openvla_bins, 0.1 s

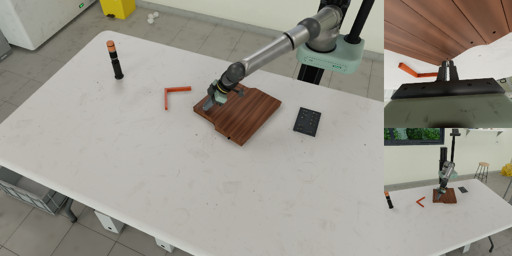R 63 -96 1410, -52 57 63, 8 77 -63, 6. Base. Camera 1849, -3 -63 -77

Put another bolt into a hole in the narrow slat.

128 128 128 128 128 128 0 128 128 128
